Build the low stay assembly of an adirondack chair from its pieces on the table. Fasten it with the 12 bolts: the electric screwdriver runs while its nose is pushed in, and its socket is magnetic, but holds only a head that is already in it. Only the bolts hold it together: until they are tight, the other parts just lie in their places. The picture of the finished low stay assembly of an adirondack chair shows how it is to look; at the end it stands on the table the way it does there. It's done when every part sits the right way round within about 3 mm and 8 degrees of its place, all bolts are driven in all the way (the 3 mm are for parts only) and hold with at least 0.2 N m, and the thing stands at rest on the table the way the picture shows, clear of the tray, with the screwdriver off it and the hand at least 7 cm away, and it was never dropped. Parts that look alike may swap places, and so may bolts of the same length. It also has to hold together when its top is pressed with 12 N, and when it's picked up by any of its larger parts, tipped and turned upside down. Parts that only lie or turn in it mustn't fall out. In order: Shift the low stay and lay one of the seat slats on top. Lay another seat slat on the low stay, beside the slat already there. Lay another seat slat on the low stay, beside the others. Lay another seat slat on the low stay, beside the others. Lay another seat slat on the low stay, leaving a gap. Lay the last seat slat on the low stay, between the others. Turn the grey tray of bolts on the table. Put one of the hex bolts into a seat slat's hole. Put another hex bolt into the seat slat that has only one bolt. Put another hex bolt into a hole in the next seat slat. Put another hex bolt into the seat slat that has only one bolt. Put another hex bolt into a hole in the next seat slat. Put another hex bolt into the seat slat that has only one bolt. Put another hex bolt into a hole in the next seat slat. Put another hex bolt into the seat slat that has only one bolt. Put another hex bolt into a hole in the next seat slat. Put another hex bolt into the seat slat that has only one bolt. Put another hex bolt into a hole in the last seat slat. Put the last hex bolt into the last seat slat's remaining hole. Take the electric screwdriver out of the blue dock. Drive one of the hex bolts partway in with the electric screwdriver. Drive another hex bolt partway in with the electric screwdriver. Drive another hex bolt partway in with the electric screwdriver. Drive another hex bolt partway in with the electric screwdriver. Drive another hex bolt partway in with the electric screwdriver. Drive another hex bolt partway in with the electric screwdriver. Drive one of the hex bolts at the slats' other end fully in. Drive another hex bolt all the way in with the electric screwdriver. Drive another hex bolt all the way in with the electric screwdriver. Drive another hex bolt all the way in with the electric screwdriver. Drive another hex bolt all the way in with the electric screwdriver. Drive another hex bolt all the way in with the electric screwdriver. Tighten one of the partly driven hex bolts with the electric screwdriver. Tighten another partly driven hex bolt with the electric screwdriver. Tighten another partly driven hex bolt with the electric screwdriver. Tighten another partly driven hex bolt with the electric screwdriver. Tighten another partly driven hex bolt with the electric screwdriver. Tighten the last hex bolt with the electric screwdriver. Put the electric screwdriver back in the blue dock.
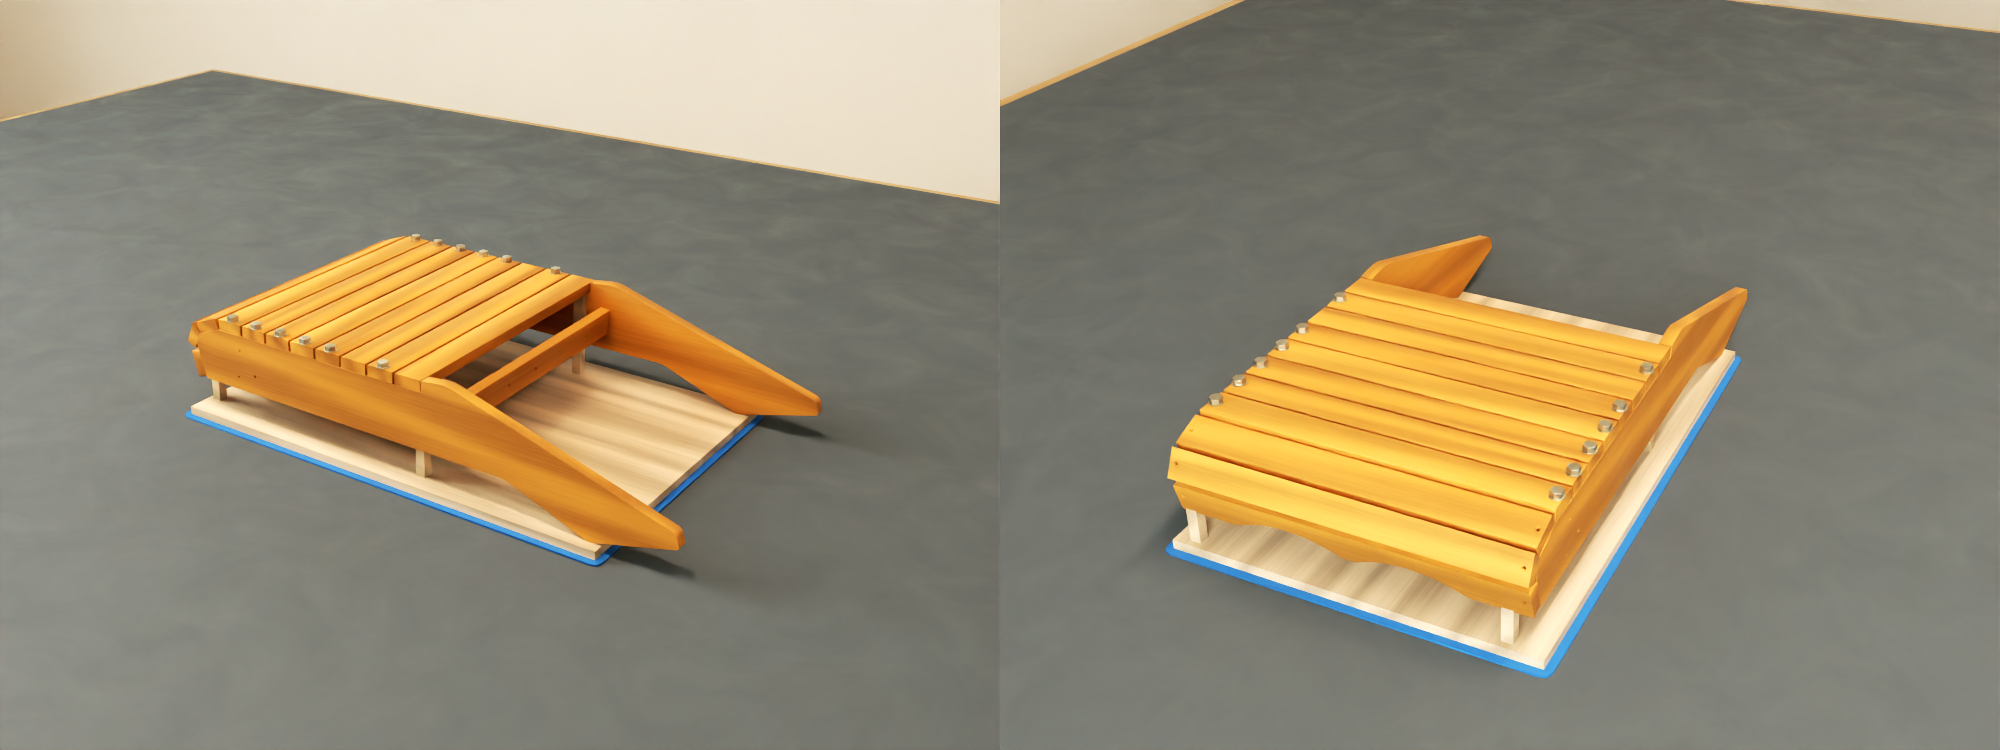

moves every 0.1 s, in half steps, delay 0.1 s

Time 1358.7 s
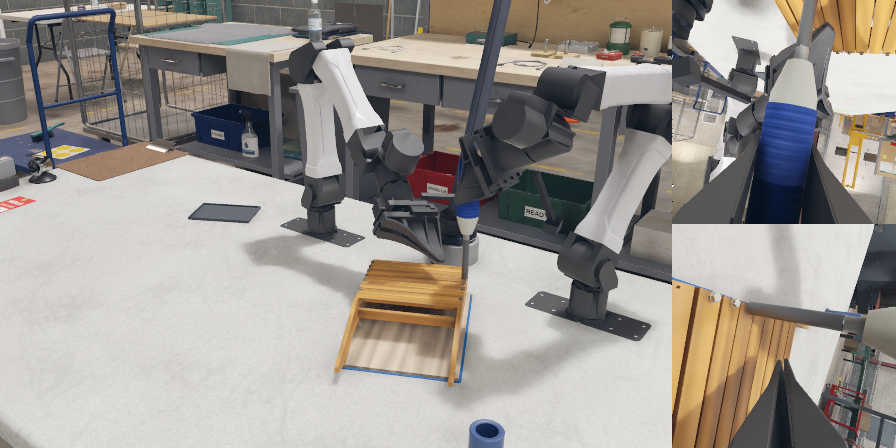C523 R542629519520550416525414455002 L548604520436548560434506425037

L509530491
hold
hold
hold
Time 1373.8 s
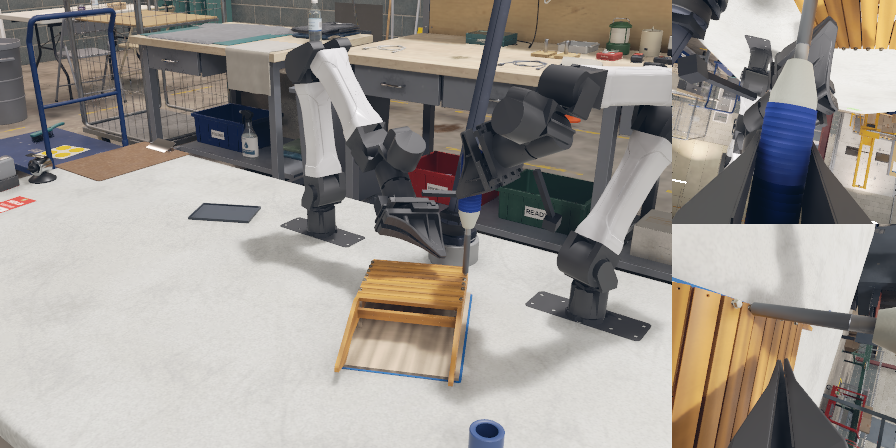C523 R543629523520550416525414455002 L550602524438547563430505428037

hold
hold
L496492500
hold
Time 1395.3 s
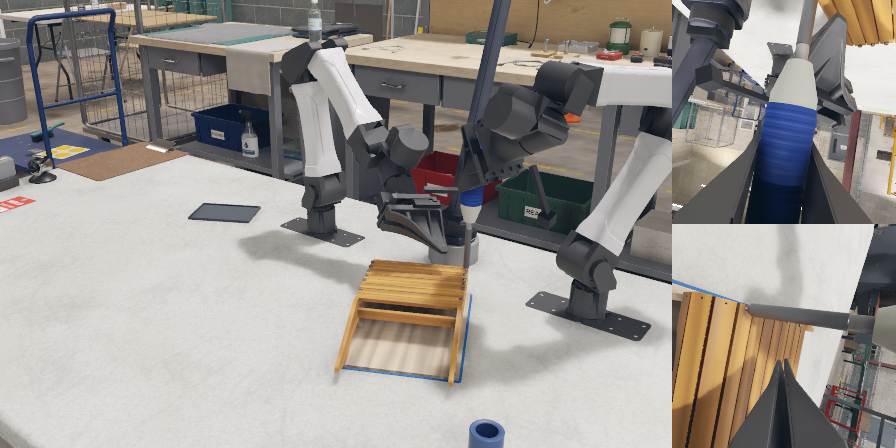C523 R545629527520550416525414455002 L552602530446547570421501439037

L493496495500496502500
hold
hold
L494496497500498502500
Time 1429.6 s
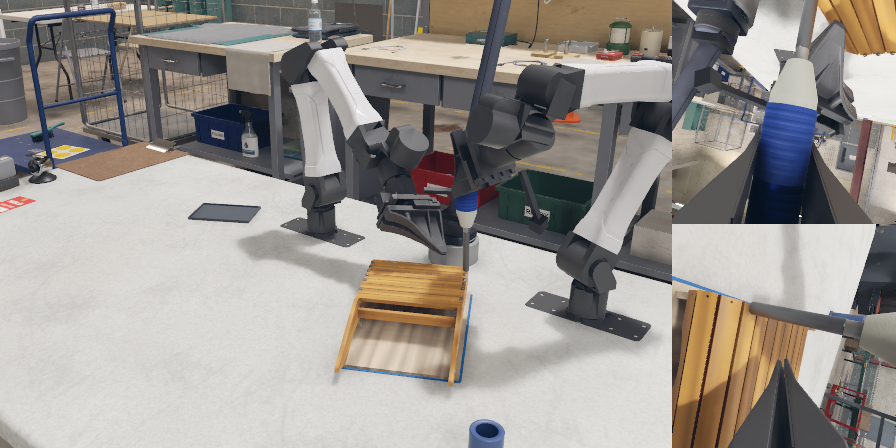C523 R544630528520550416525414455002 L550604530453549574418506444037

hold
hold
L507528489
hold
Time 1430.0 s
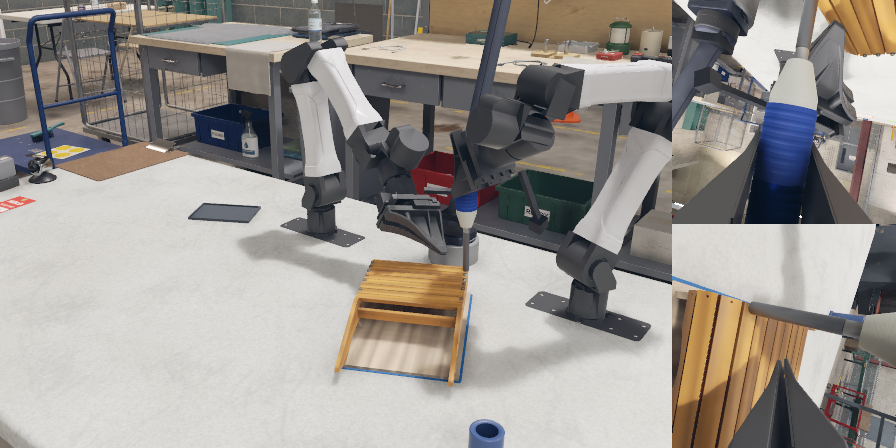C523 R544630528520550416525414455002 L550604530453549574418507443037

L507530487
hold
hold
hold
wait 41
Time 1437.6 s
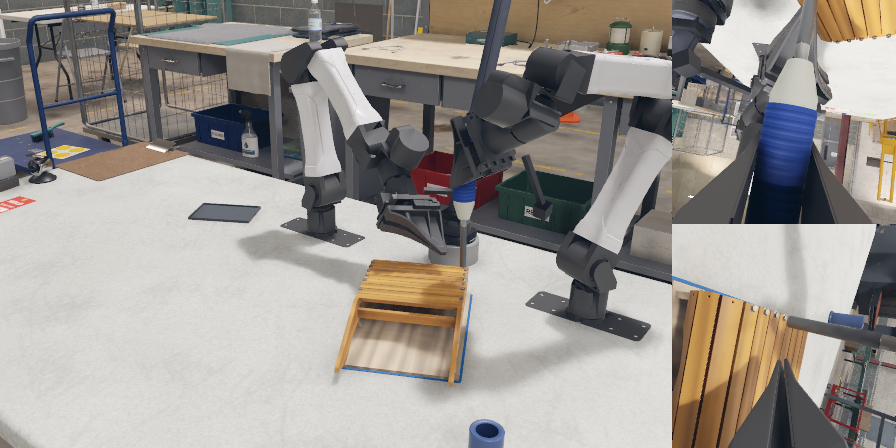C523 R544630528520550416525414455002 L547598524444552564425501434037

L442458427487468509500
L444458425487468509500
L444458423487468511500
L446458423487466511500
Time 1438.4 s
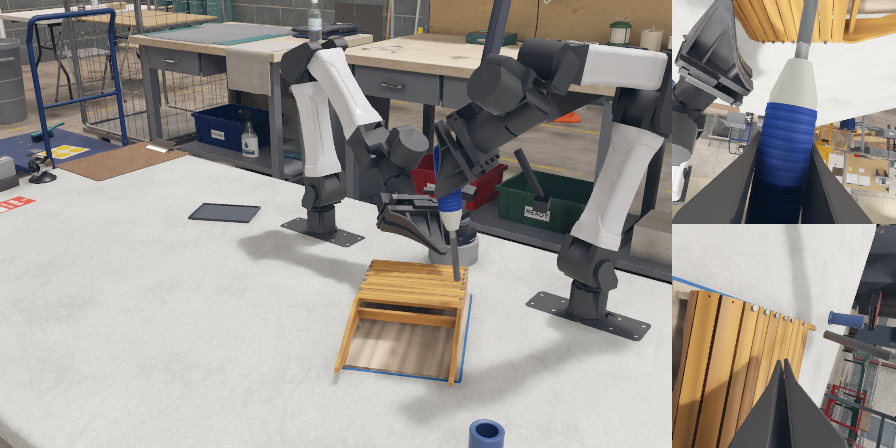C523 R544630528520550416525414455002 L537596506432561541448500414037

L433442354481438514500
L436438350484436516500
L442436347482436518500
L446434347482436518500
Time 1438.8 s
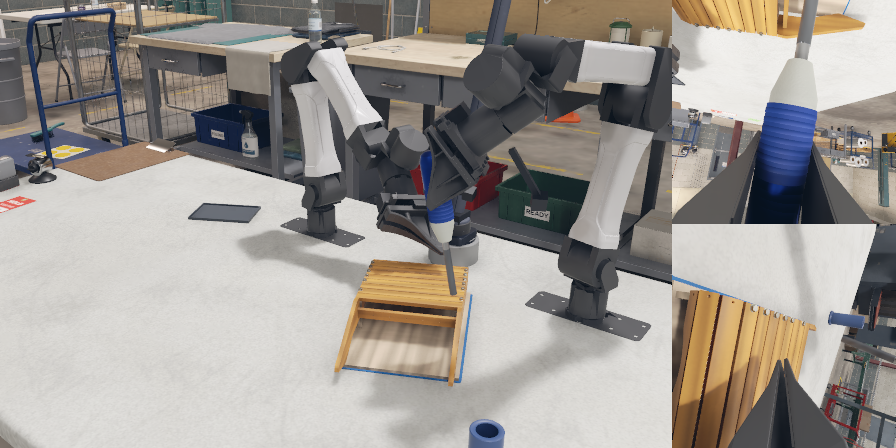C523 R544630528520550416525414455002 L531594489426564520472498404037

L452430342482436520500
L459428339482434522500
L465426339482434524500
L472422340481434526500
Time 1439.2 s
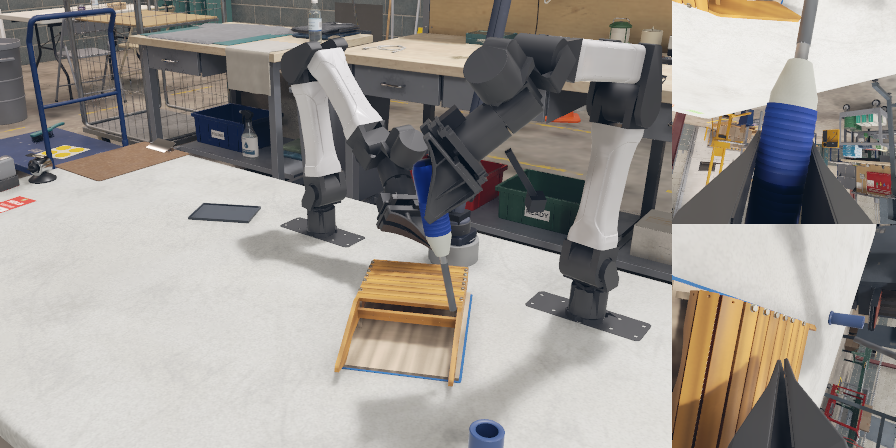C523 R544630528520550416525414455002 L527592470424565497500495400037

L476420342481434528500
L480416343479436530500
L486414341477436530500
L492414338477434532500
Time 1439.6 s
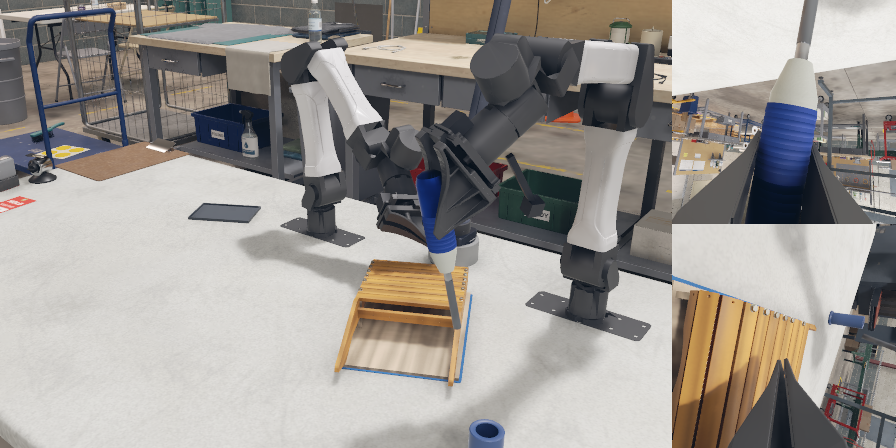C523 R544630528520550416525414455002 L527590450427563472531494405037

L497412337475434535500
L504408339475434535500
L510406340474436537500
L516400342472436539500
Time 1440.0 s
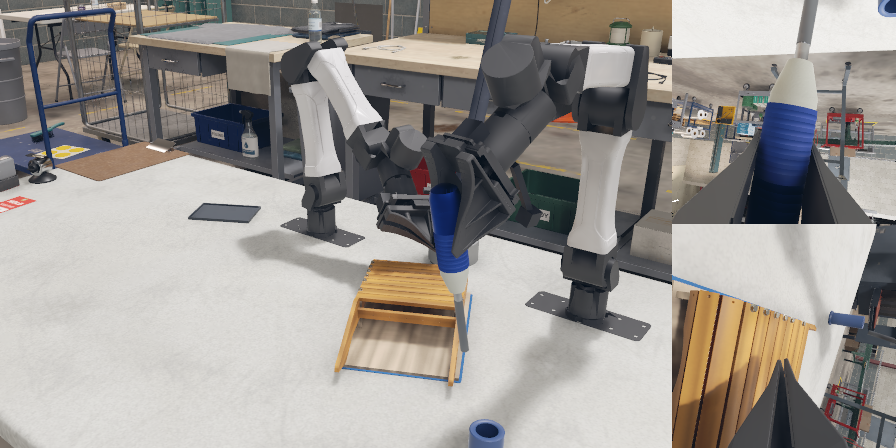C523 R544630528520550416525414455002 L528588435434559454553494416037

L520398343470438539500
L525398347468438541500
L525400355468442539500
L526404365466448540500
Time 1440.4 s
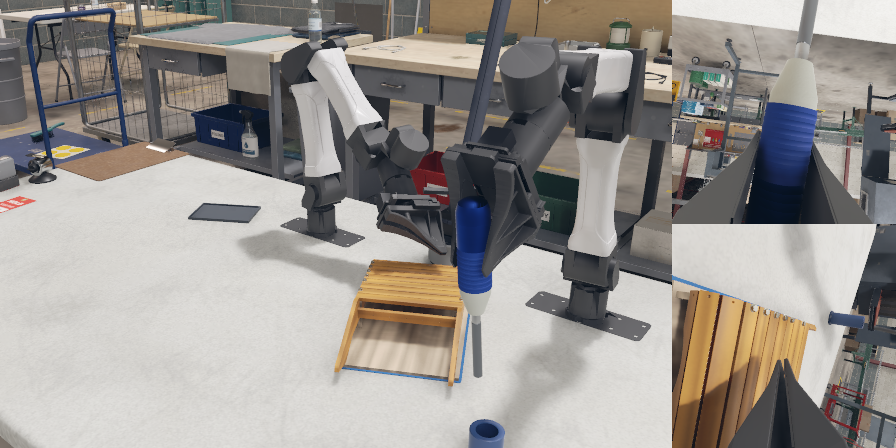C523 R544630528520550416525414455002 L533586417444553436574497433037

L523426387469458533500
L517452412475468527500
L510452443476480521500
L505442469476488519500
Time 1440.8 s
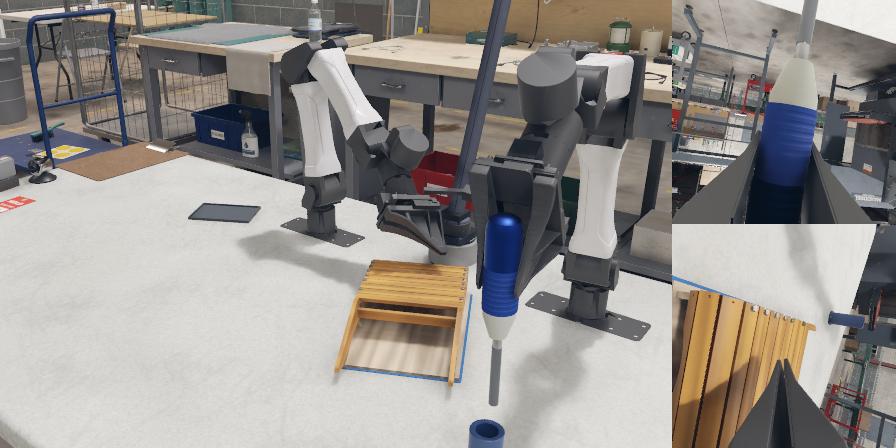C523 R544630528520550416525414455002 L537586406454548425585500447037

L502442484
L501438488477496514500
hold
hold
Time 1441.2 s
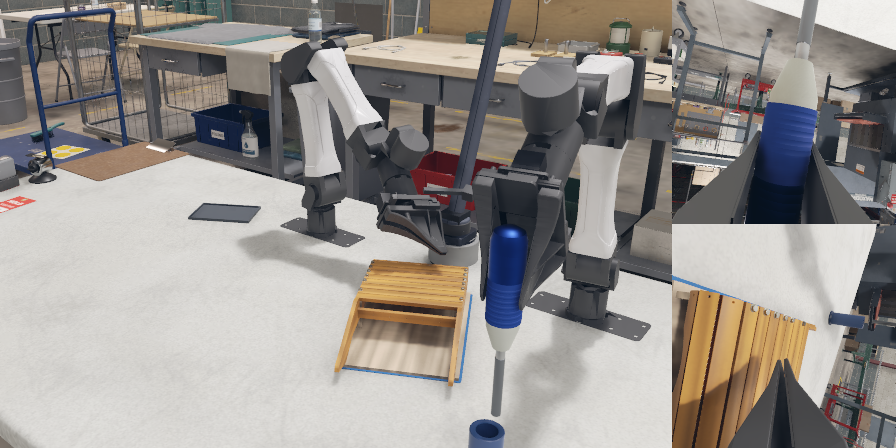C523 R544630528520550416525414455002 L538588405455549425586500449037

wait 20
R496496502 L498416484
R496482502502502500500 L497414486472496517500
R494468505504500502506 L493412487470496519500
R487448509506498503500 L489416489470498519500
R479422512509496505515 L485424491
R468396519509494505500 L485428491470498519500
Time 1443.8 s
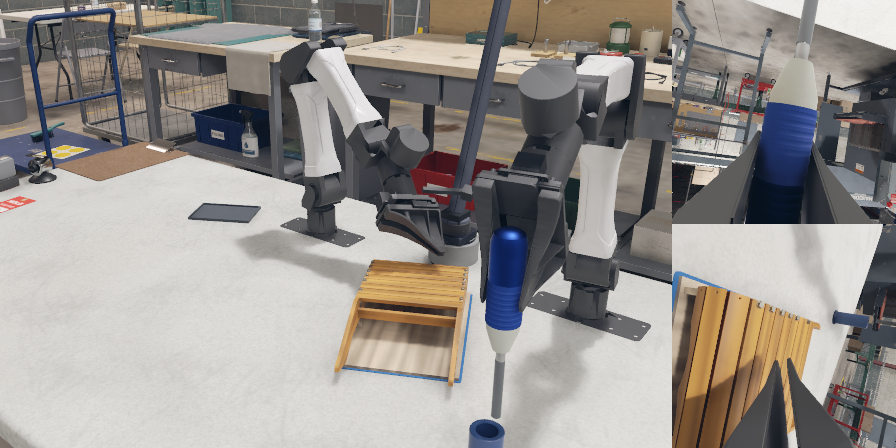C523 R543630529519553417527416453007 L537589405455548425586500449037

R451384531509494505513 L485428493
R435380551511494507500 L485424491468498521500
R423386572511492507507 L485422489
R417402591511492507500 L484424486464500524500
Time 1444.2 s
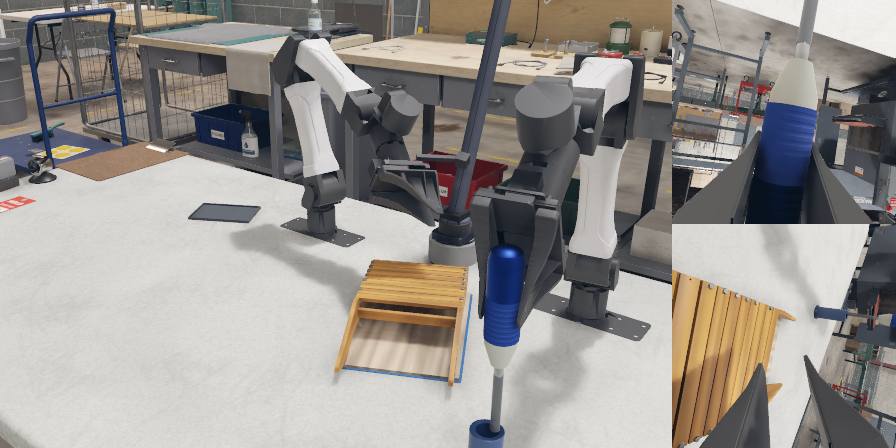C523 R538610530520551416526415454039 L536594405455549425586500449037

R414426601509492505500 L486440485
R418468603509494507500 L486458485466498522500
R429508594509496507500 L486472485
R449534572509498505500 L484482484470498519500
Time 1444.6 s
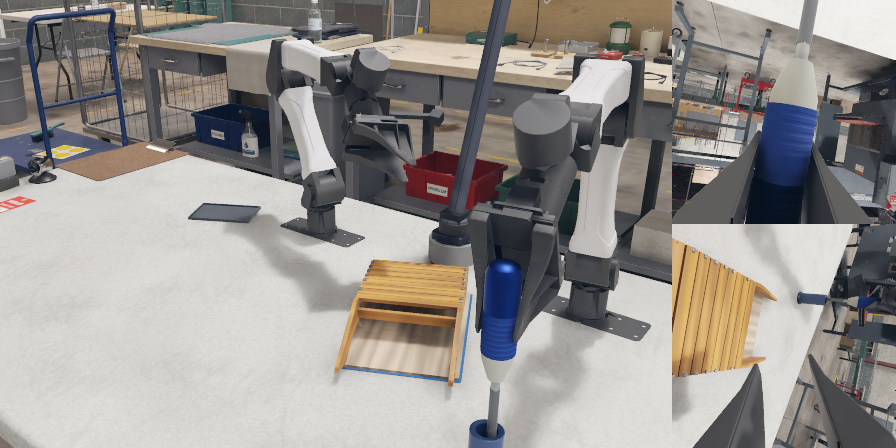C523 R527596540520549415525414456039 L536598405455548424586500449037

R466550546507498505500 L480486482472498519500
R484558524507498505500 L478478478474498517500
R495546507504498504500 L477468476476498517500
R500526500 L479460476477498514500
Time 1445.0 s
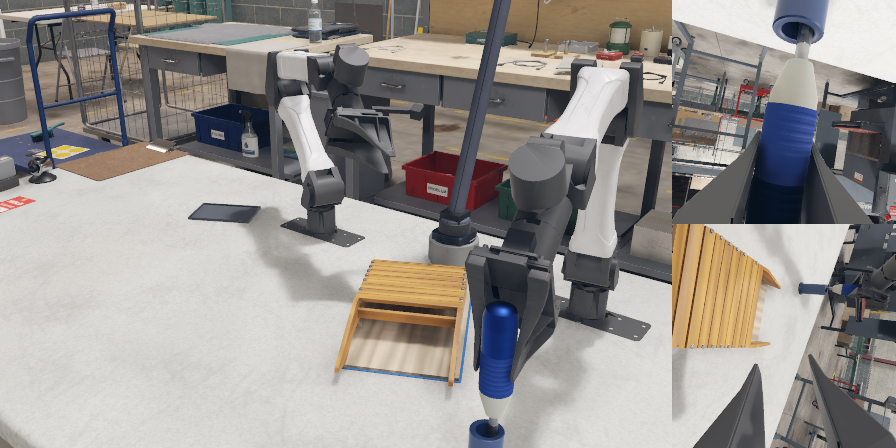C523 R521597548520549415525414456039 L537611406455550425586500449037

L481456476
hold
hold
hold
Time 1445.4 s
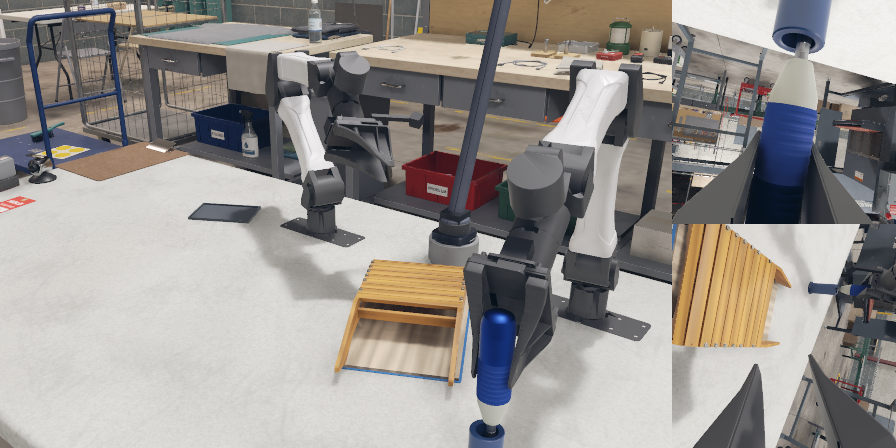C523 R521600548519551416526415454039 L536612405455549425586500449037

L484450478
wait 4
L480450480479500514500
L474450483479504514500
L472452483479506514500
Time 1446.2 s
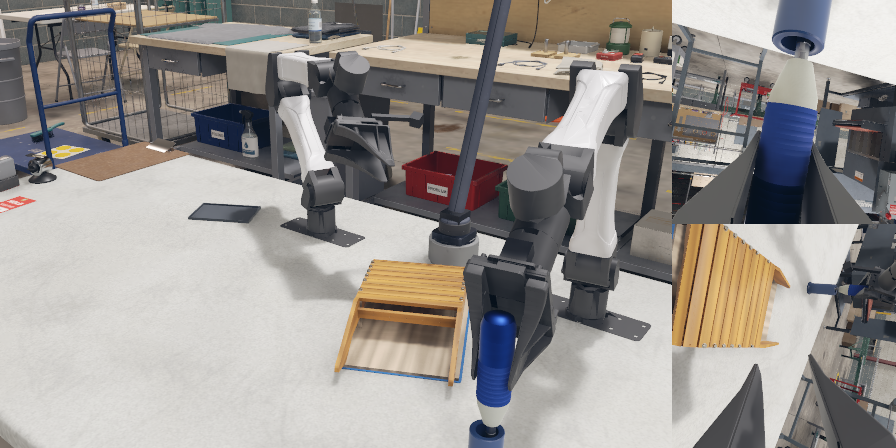C523 R521600548519550416526415455039 L536613406455549425586500449037

L472458483477508512500
L472462483
L474468483
L474470483
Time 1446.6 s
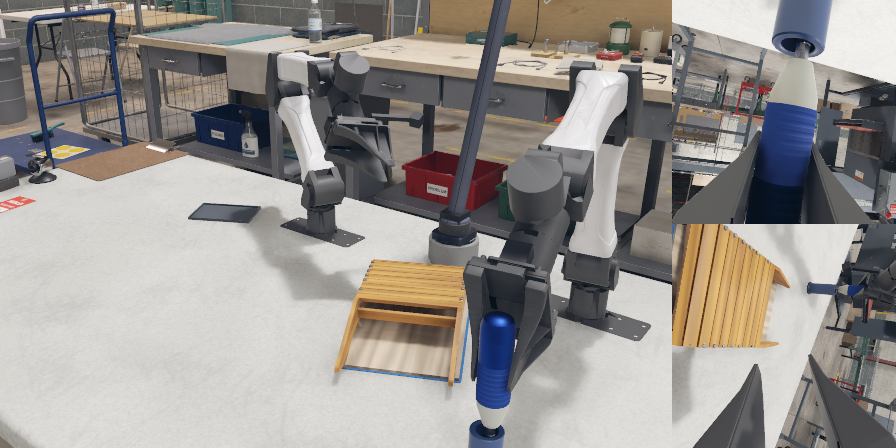C523 R521600548519550416526415455039 L536613406454548425586500448037

L476468480
L476468480
L476468478
L476472480481506512500
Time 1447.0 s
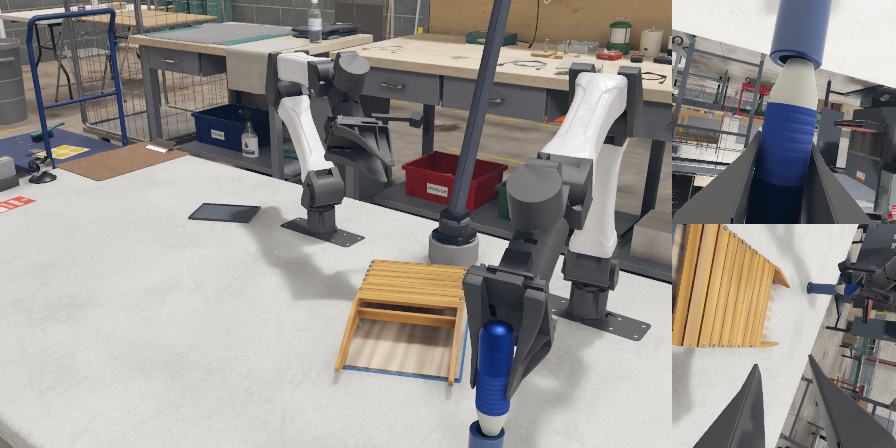C523 R521600548519550416526415455039 L536616406454547425585500448037

L478474484
L480476486485504510500
hold
hold
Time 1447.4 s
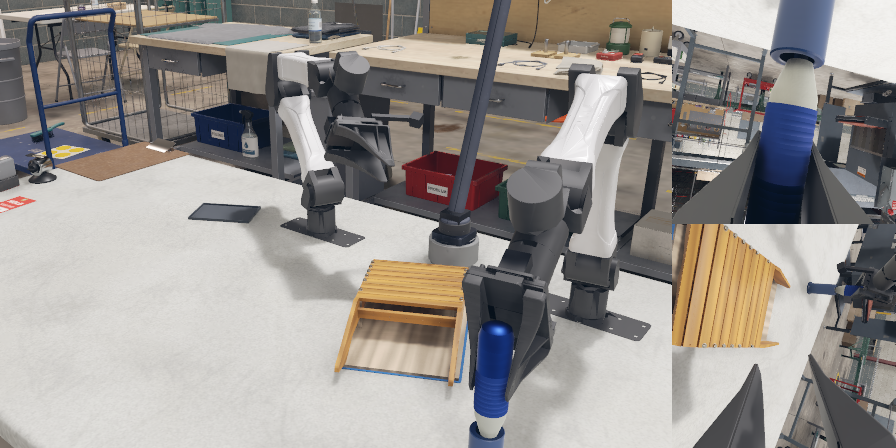C523 R521600548519550416526415455039 L536616405453546424585500447037

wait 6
L481448488483504510500
L481408490479504512500
L483390492477504514500
L487382495479504514500
L489376495481502514500
L491372495
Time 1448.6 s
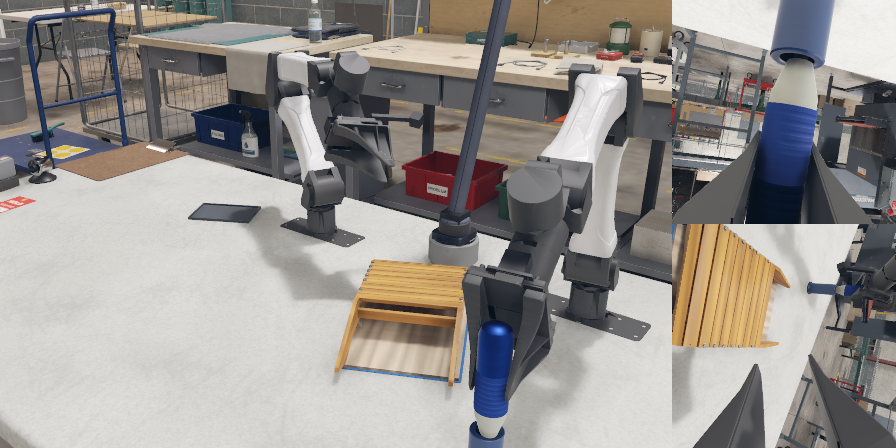C523 R521600548519550416526415455039 L536615405453546425585500447037

L491368491
L491368487474500519500
L488388483474500519500
L486414479474500519500
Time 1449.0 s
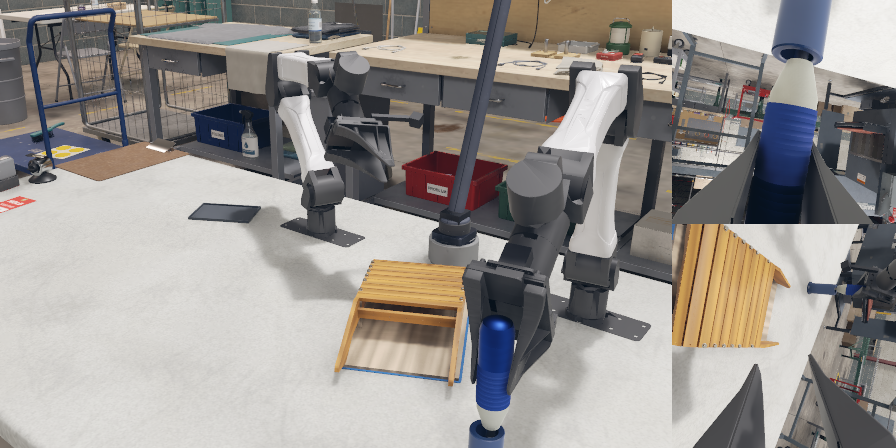C523 R521600548519550416526415455039 L536614406454549426585500448037

L484436478476500519500
L481448476478500516500
L481456476
L482462478
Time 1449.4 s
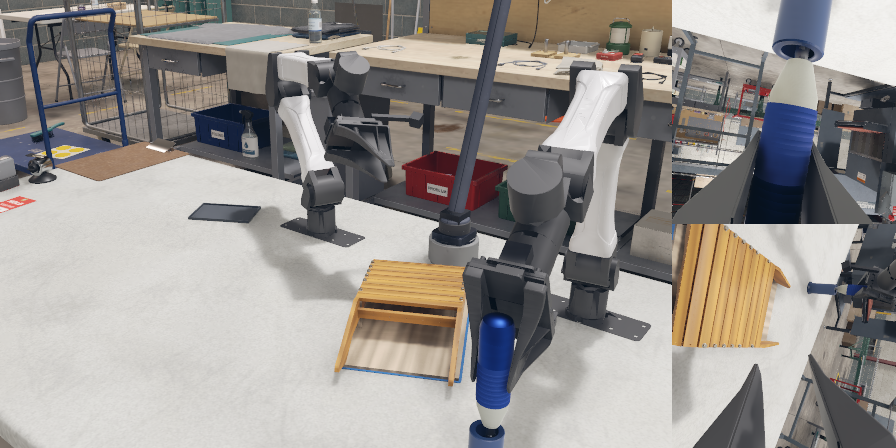C523 R521600548519550416526415455039 L536614406454549426585500448037

L484466478
L484468478
L483468476
L484470478
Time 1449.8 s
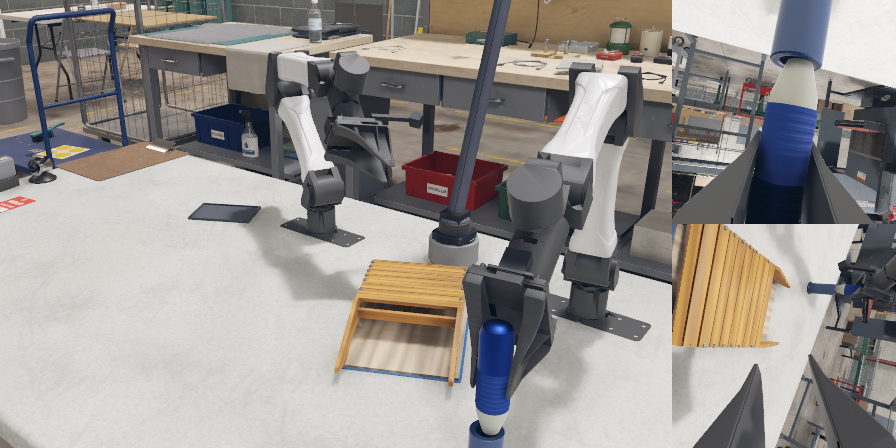C523 R521600548519550416526415455039 L536616406454547425585500448037

L486474479483500514500
L486472481485500512500
hold
hold
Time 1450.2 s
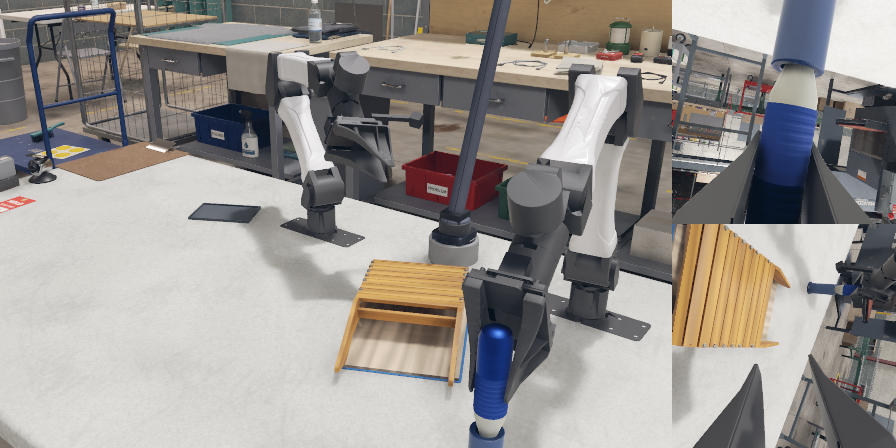C523 R521600548519550416526415455039 L536617406453547425585501448037

hold
hold
hold
hold
L488466479485500512529
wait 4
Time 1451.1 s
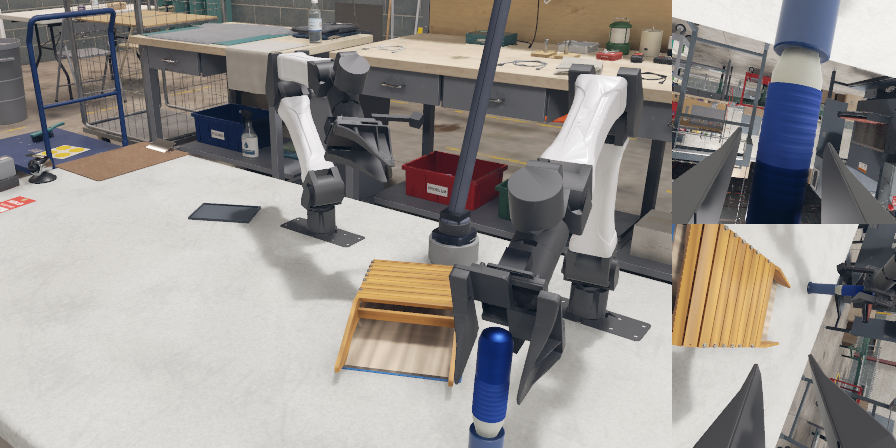C523 R521600548519550416526415455039 L535614404452542423585501448066

hold
L496492496
hold
L498496500498500502500
L510506519506500497500
L524516542515500492500
L534512559517500492500
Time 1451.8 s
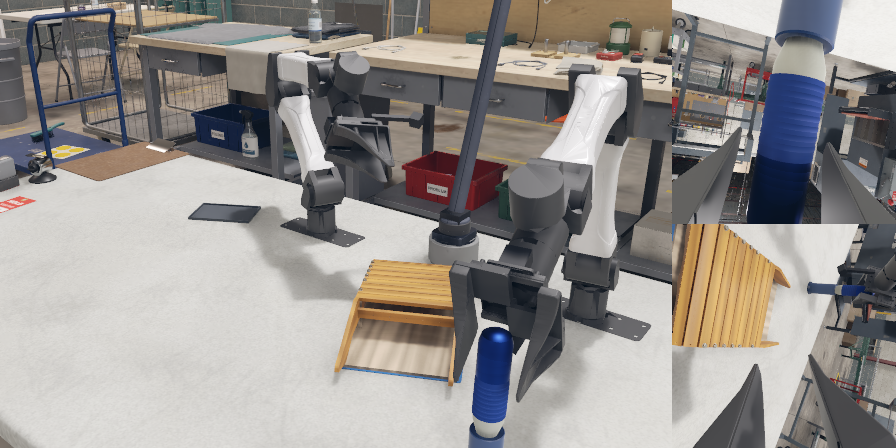C523 R521600548519550416526415455039 L535614404452541423585501448066

L546502572517500492500
L548486580
L548472578
L543472570
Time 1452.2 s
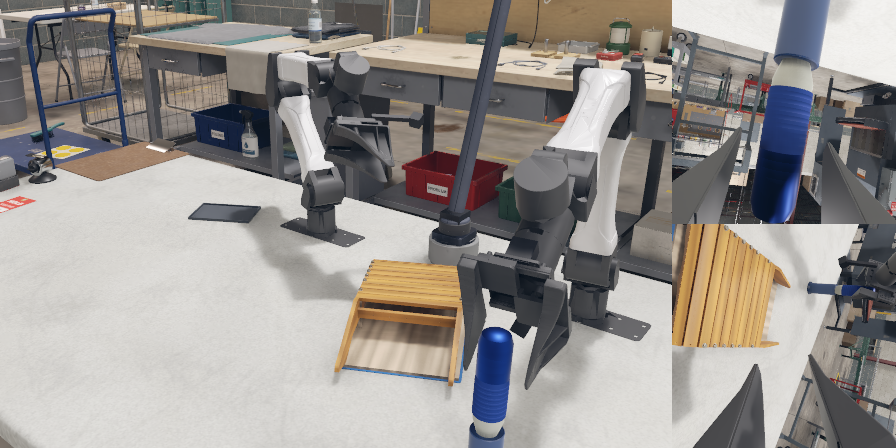C523 R521600548519550416526415455039 L540614411453547425585501448066

L538478560
L529490545504500500500
L519500532
hold
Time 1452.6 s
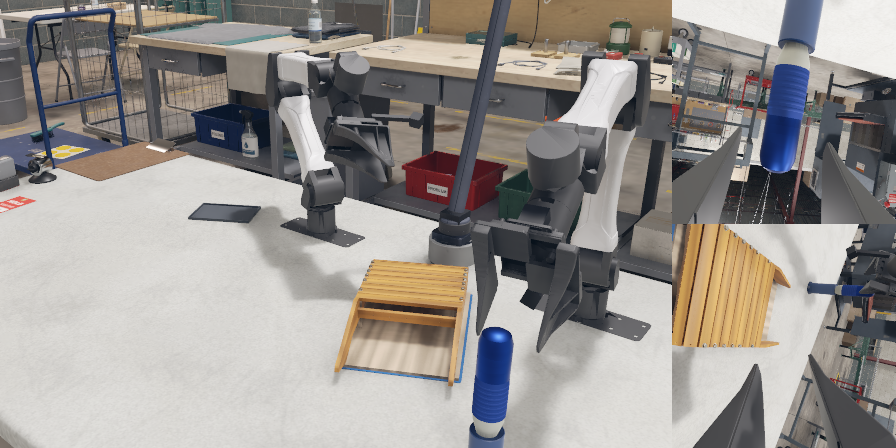C523 R521600548519550416526415455039 L544608418453545424585501448066

hold
L509510513
hold
hold
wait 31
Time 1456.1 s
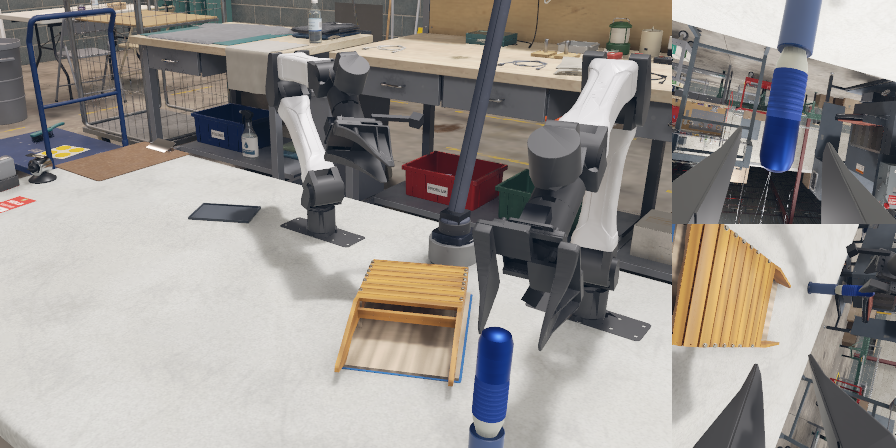C523 R521601548519551416526415455039 L544608419453546425585501448066

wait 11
L509504513
L514496519504502498500
L521482528
L530458539
L541436550500504498500
L550420561500504498500
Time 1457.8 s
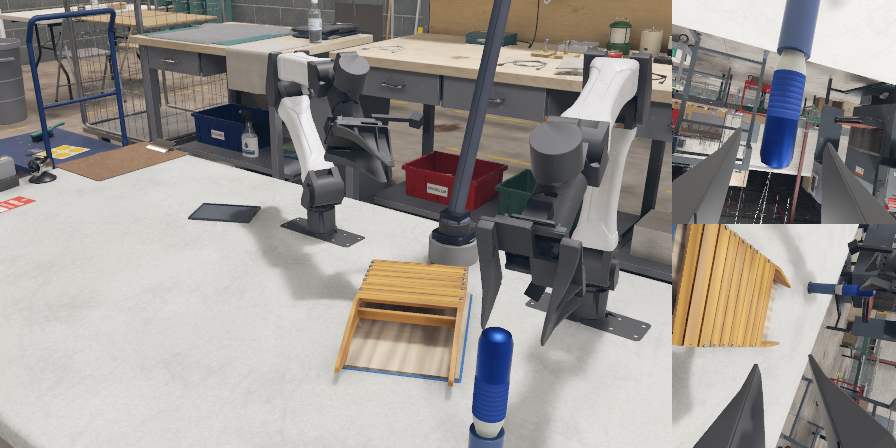C523 R521601548519551416526415455039 L546607421454548425585501448066

L557412571
L560410574
L558414575500504500500
L551428565500502500500
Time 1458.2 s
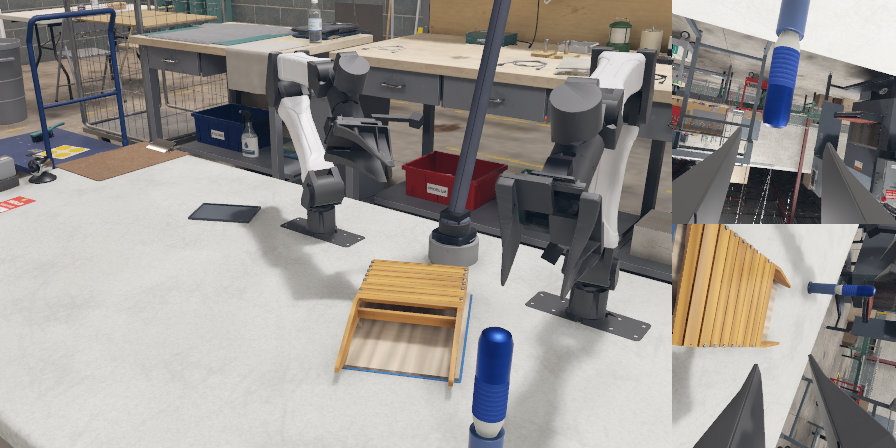C523 R521601548519551416526415455039 L553596430453546425585500448066

L542440554500502500500
L528454537500502500500
L516464522498502500500
hold
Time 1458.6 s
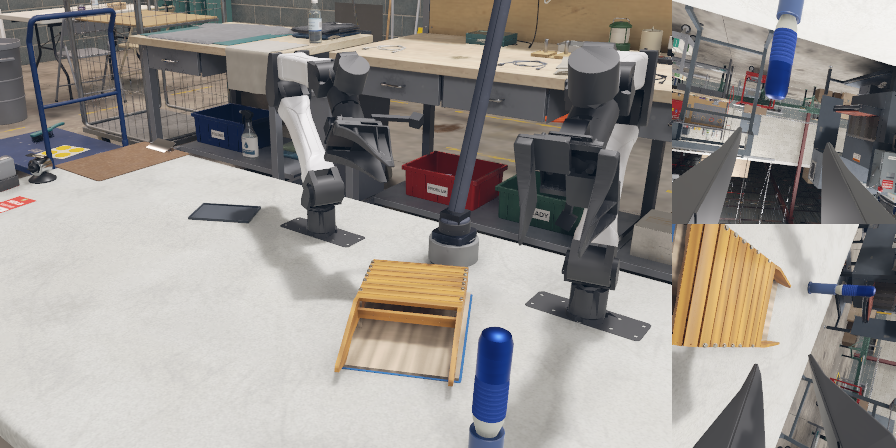C523 R521601548519551416526415455039 L559588436453545424585501448066

hold
hold
hold
hold
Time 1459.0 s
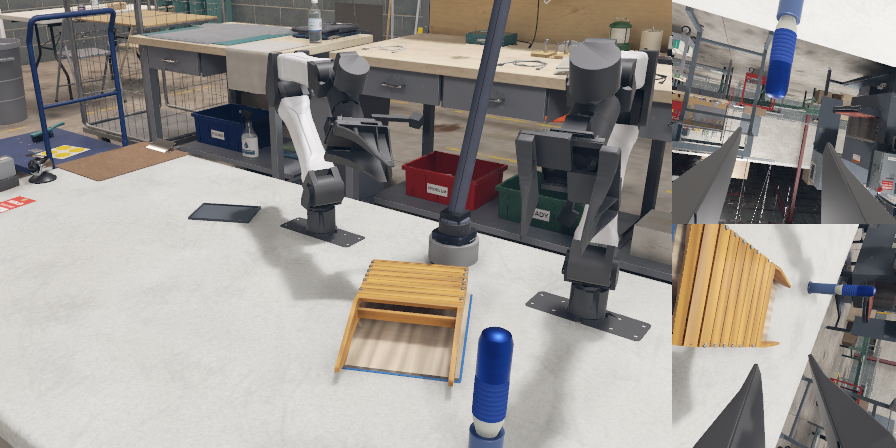C523 R521601548519551416526415455039 L559587437453546424585501448066

hold
hold
hold
hold
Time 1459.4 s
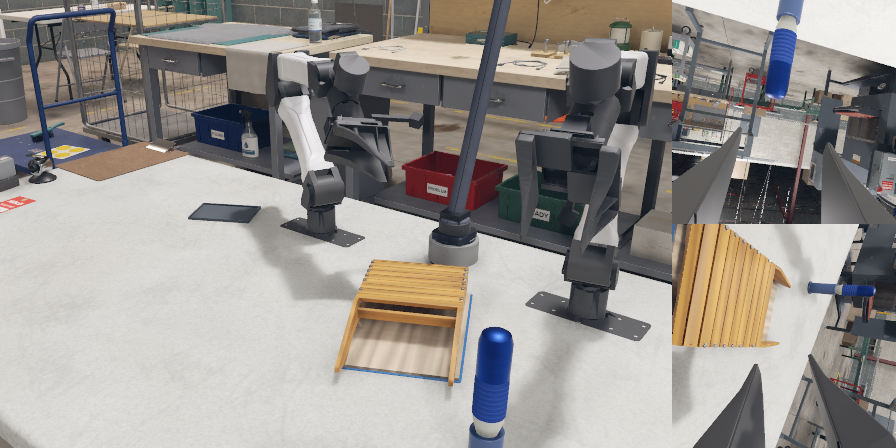C523 R521601548519551416526415455039 L559587437453546424585501448066

hold
hold
hold
hold
hold
hold
hold
hold
hold
hold
hold
hold
hold
hold
hold
L504480504
done
